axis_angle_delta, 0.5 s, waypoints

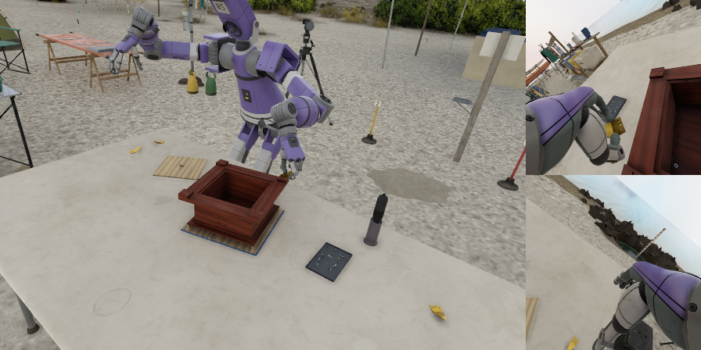R 554 -225 400, 0 0 -100, 100 0 0, 96, tips 15 -12 123, 21 106 124, 4 106 125, -13 107 122. L 507 581 192, 2 3 -100, -49 -87 -4, 14, tips 17 -27 107, 18 -66 109, 6 -45 63, -10 -43 55. Base. Camera 1389 1104 763, -71 -51 -49, -61 79 7

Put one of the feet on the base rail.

right position: -0.1 0.0 0.0; rotation: 0.94 -0.35 -0.04 0.1
left position: -4.4 -4.3 -2.4; rotation: -0.96 -0.22 -0.19 0.3; gripper: 0.0; thumb: 0.1 -0.7 -0.3; index: 0.1 0.8 -0.4; middle: 0.0 0.0 0.1; ring: 0.0 0.0 0.0
base: 0.0 0.0 0.0
